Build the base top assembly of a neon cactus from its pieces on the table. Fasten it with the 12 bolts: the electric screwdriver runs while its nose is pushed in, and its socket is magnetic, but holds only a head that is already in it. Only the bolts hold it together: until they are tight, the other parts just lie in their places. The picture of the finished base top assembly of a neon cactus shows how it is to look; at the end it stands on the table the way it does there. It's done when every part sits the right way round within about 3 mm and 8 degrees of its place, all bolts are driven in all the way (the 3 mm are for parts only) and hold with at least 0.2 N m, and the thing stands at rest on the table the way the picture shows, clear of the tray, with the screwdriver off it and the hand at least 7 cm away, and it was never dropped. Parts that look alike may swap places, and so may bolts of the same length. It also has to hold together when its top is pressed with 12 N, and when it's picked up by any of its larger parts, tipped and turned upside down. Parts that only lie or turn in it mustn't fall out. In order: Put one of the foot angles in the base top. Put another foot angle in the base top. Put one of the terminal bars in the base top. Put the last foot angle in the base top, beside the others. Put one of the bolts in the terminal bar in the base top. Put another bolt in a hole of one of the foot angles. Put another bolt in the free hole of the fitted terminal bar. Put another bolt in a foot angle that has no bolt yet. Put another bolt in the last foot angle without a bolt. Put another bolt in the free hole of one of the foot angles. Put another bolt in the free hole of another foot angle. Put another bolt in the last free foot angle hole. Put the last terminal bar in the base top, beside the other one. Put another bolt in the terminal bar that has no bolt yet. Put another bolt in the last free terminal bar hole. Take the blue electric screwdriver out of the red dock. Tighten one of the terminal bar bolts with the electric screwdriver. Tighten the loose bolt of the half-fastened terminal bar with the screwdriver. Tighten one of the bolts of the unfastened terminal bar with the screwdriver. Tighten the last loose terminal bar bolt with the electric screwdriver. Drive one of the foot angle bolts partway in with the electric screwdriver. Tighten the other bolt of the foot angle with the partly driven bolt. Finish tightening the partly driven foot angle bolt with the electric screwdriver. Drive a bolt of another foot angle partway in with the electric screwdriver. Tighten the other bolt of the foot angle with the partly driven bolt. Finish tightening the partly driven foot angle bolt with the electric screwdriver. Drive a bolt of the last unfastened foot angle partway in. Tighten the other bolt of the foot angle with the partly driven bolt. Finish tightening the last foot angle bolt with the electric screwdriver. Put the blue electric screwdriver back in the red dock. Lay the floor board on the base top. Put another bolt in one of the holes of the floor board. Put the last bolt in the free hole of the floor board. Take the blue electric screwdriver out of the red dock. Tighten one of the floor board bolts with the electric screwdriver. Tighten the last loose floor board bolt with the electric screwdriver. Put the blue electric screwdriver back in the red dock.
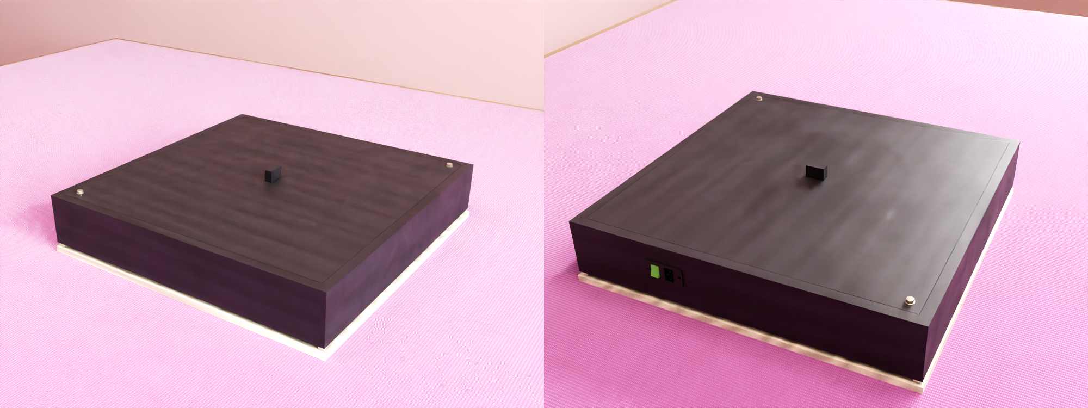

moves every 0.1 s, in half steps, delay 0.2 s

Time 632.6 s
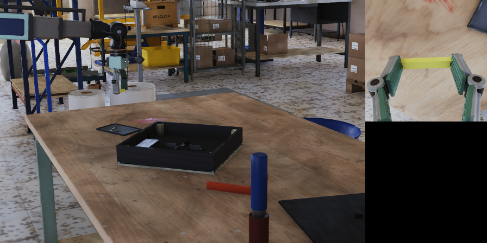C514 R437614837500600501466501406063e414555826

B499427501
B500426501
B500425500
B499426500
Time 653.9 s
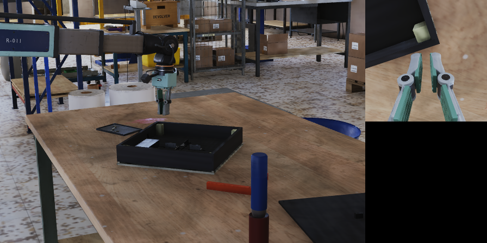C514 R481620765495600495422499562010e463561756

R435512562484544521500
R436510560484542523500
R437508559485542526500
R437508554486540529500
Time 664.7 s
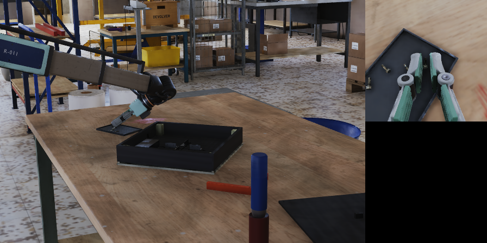C514 R435640804419558508510500599010e464599784

hold
hold
hold
hold
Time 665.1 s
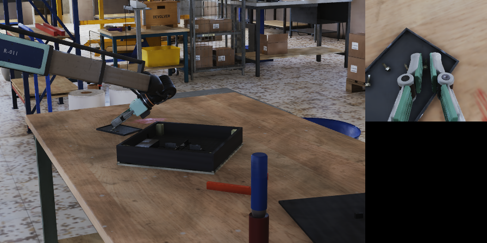C514 R435640804418558503503500600010e464599787

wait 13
R499500502500500500490
hold
hold
R500500500
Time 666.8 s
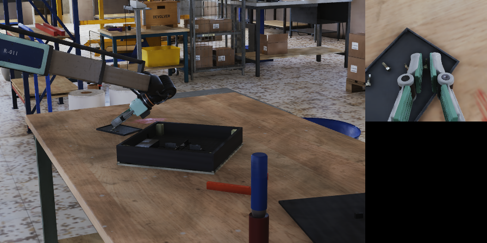C514 R435640804418558502503500600007e464599787

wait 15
R500498500
R500492500
R500482500
R500470500
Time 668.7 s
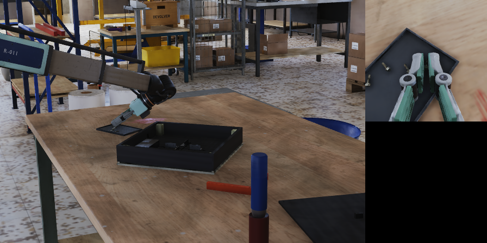C514 R435640804418558502503500600006e464599787

R503456495499502497500
R510438487500504496500
R525428468500510488500
R544424447498518478500
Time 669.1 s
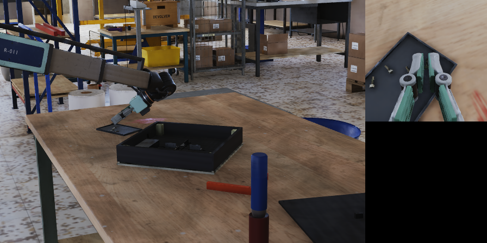C514 R435636804418558502503500600006e464596787

R559430428496526470500
R568440417494530467500
R572452410492532466500
R571464407490532465500
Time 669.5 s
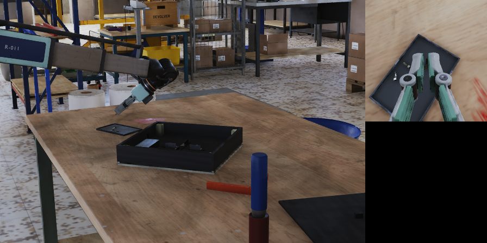C514 R440625798424565508510500599006e465583778

R568470408490532465500
R564476412489530466500
R554482425491526472500
R544488442492520477500
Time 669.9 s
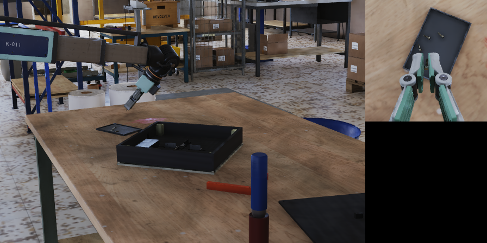C514 R451618784440578516527501596006e465570761

R530494459494514485500
R517498478496508491500
hold
hold
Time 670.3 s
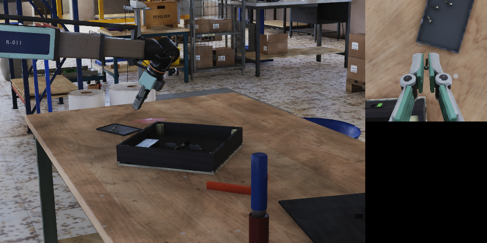C514 R458616774453586520539501592006e465564750

R501500498
hold
hold
hold
hold
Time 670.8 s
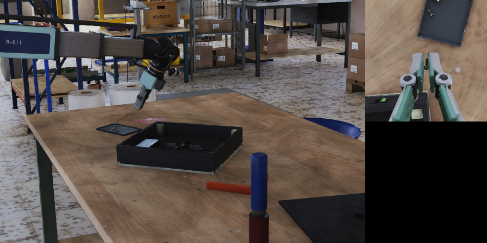C514 R459616773455587520541501591006e464563749

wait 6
R505500496498502499500
R511500485498506496500
R524498470494510490500
R535496451493516484500
R548494435489522480500
R559494421484528475500
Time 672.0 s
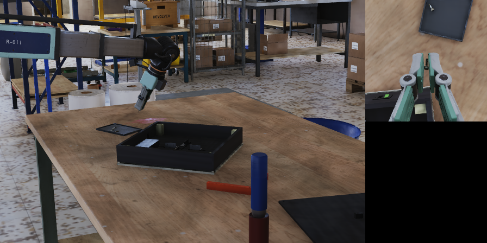C514 R461616770457588519544501590006e465563747

R566494411482532471500
R571494407478534469500
R572494405477534468500
R573496403474534469500
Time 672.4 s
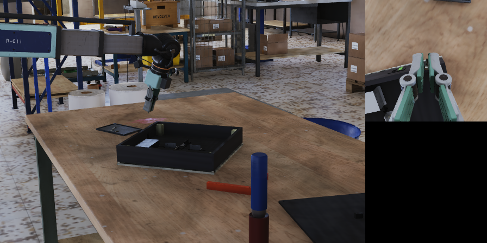C514 R469615760469593518554502584006e465559738

R574498402473534471500
R575502400472534473500
R575506400471534474500
R575508400470534476500
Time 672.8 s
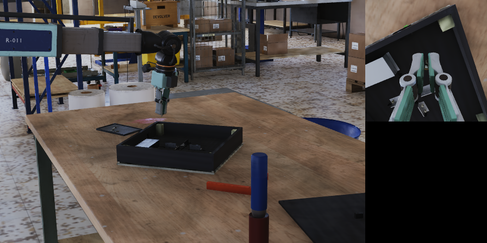C514 R481615744489599508571502571006e465556730

R575510400469534478500
R577508401468534480500
R577510401466534479500
R573512399465534480500
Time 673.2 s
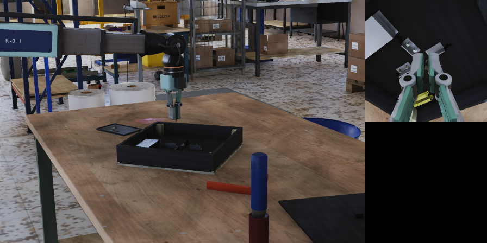C514 R492616729501600493583502556006e468556723

R571518400464534482500
R569526399465534485500
R567538407466532487500
R558552418469528489500
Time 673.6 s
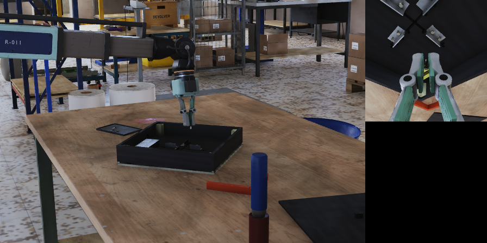C514 R504618713508596475592502540006e475559719

R545558436474522492500
R527560460
R514552480
R505540491
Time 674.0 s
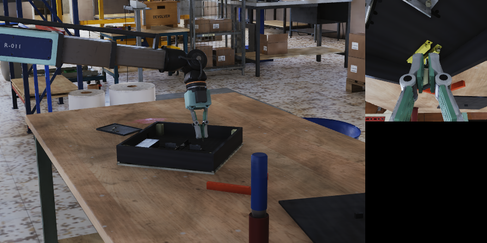C514 R512625702508591460596503527006e484568716

R502528497
R500518500
R500512500
hold
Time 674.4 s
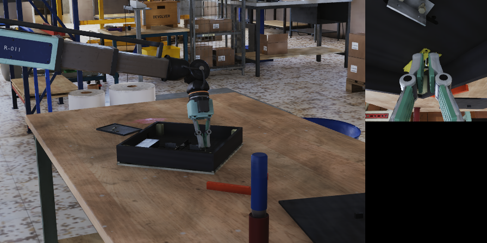C514 R514632699508590457597503524006e486575716

hold
hold
hold
hold
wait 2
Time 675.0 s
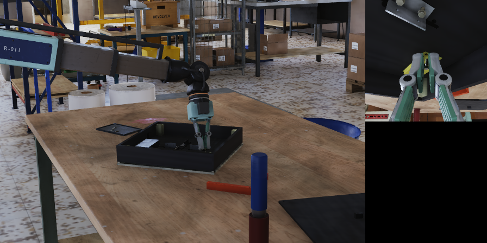C514 R514633699508590457597503524006e486576716

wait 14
R501506503499500506500
R500510504499502511500
hold
hold
hold
R500502500499500502500
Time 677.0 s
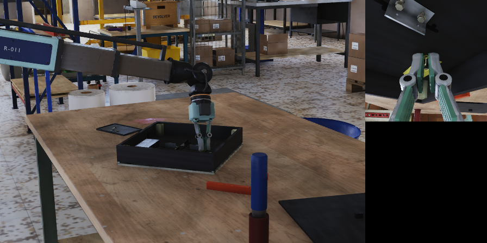C514 R514634700504590456597507523006e488577717

hold
hold
R500500500
hold
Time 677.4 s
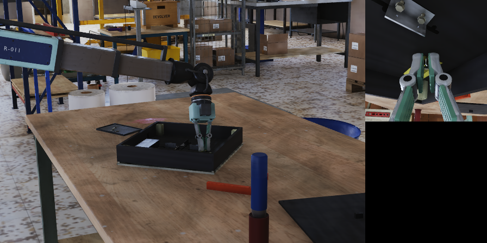C514 R514635700503590456597508523006e489578717

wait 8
R500500500496500500500
hold
hold
R500500500497500501500
hold
hold
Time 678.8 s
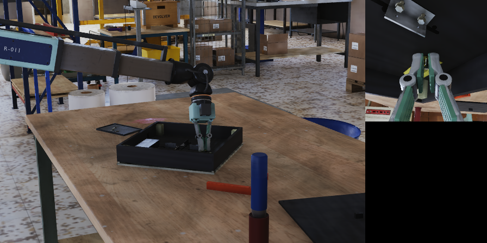C514 R514634700503589454597508523006e489578718

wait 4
R500502500
hold
R500504500
R500504500
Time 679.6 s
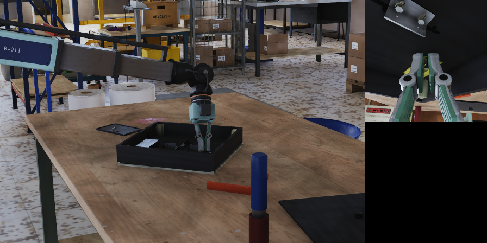C514 R513635700503589454597509523006e489578718

R500504500
R500504500
R500504500
hold
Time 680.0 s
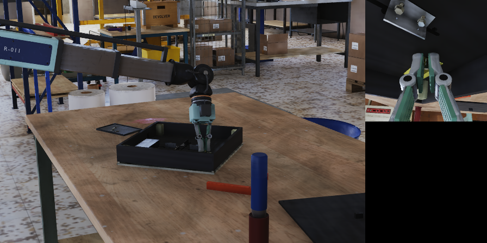C514 R513635700503589454597509523006e489579718

hold
hold
hold
hold
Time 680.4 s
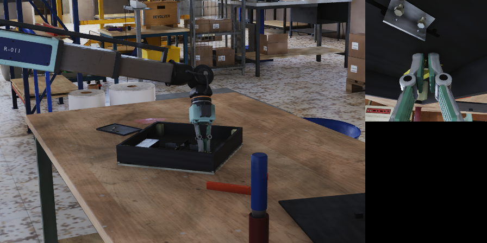C514 R513636700503589454597509523006e489579718

hold
hold
R500500500500500500514
R500500500500500500504
hold
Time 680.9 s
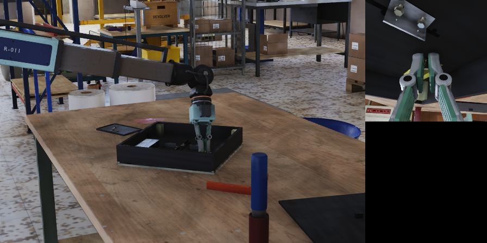C514 R513636700503589454597509523006e489579718

hold
hold
hold
hold
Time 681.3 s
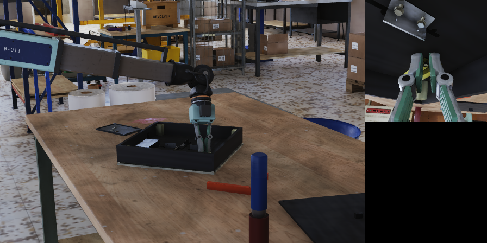C514 R513635700503589454597509523010e489579718

hold
hold
hold
hold
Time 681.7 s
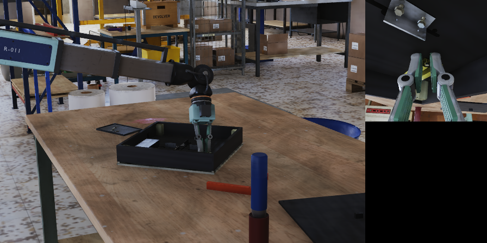C514 R513635700503589454597509523010e489579718

hold
hold
hold
hold
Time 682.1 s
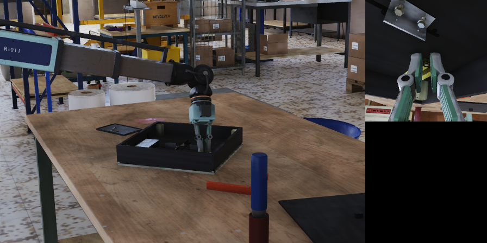C514 R513635700503589454597509523010e489579718

hold
hold
hold
hold
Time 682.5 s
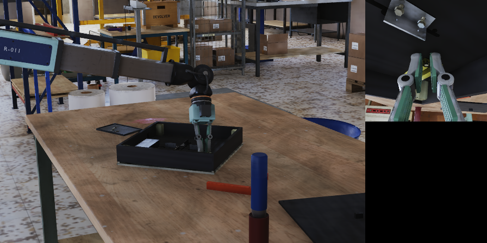C514 R513635700503589454597509523010e489579718

hold
hold
hold
hold
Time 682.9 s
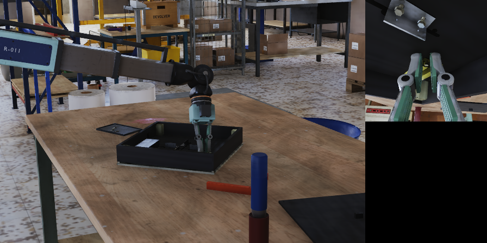C514 R513635700503589454597509523010e489579718

hold
hold
hold
hold
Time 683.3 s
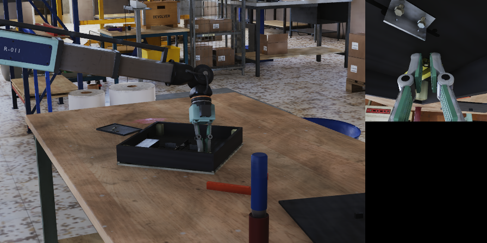C514 R513635700503589454597509523010e489579718

hold
hold
hold
hold
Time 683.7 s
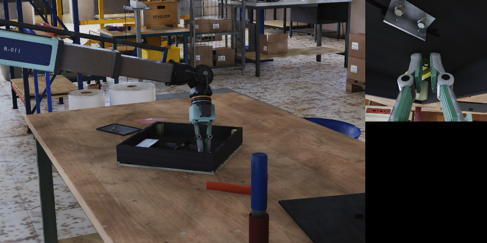C514 R513635700503589454597509523010e489579718

hold
hold
hold
hold
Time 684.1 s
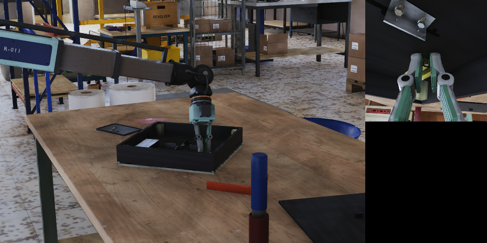C514 R513635700503589454597509523010e489579718

hold
hold
hold
hold
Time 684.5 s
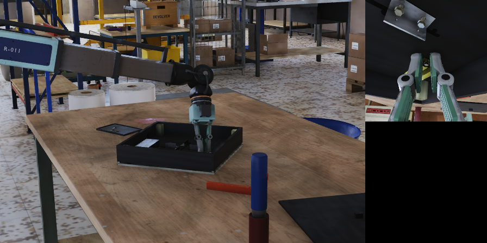C514 R513635700503589454597509523010e489579718

hold
hold
hold
hold
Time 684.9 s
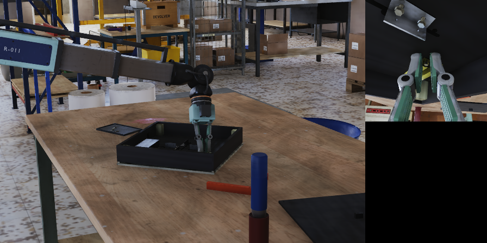C514 R513635700503589454597509523010e489579718

hold
hold
hold
hold
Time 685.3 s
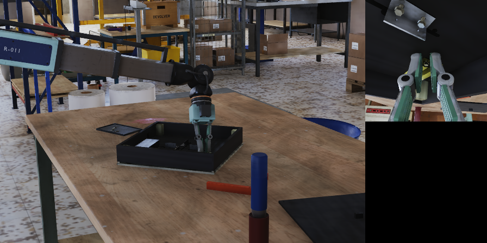C514 R513635700503589454597509523010e489579718

hold
hold
hold
hold
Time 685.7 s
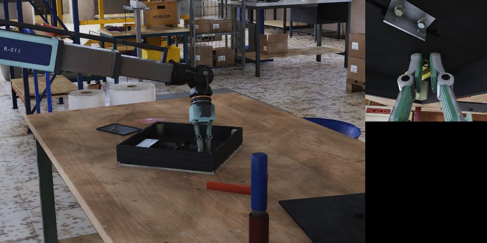C514 R513635700503589454597509523010e489579718

R500498500
R500494500
R500486500
R500478500
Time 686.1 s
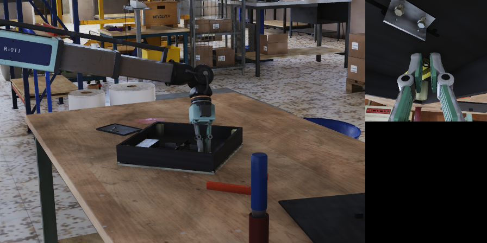C514 R513635700503589454597509523010e489579718

R500468500
R500456500
R500434500
R501414498
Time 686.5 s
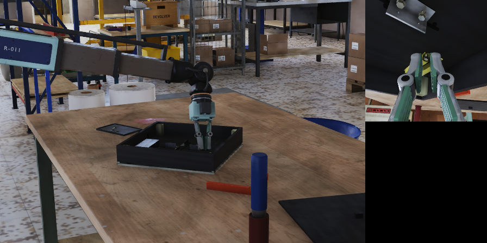C514 R514633700503589454597509523010e489577718

R501414498
R499428497
R499454497
R499474497
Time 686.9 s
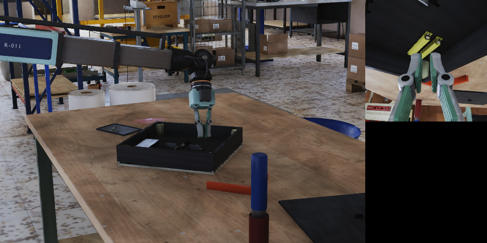C514 R514621700503589454597509523010e489567718

hold
hold
hold
hold
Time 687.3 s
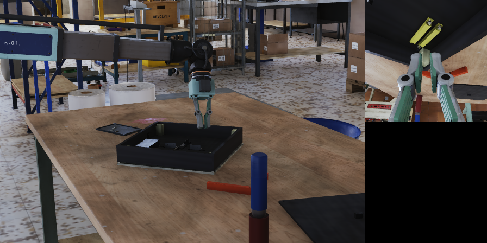C514 R513616699503589454597509523010e488562718

hold
hold
hold
hold
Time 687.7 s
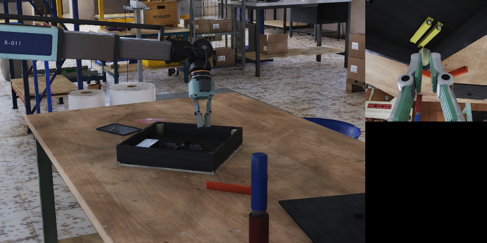C514 R513615699503589454597509523010e488562718

hold
B500499500
B500493500
B500484500
B500473500
B500463500
B499454500
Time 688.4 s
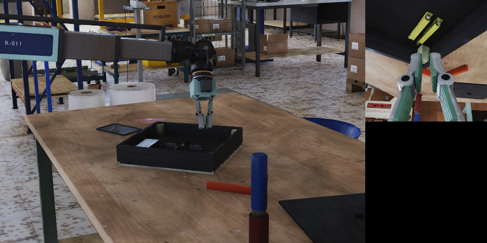C514 R514615697503589454597509523010e489562715

B499446500
B500439501
B500434501
B499431500
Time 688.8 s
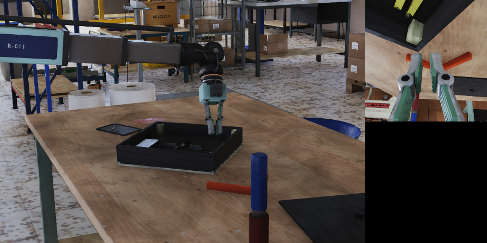C514 R521615680503589454597509523010e496562698

B499429500
B499429500
B499430501
B500433500
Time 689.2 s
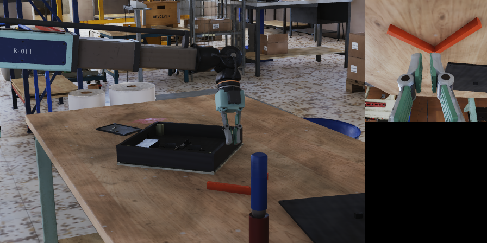C514 R532615654503589454597509523010e507562672

B500437500
B499443500
B499451501
B499459501
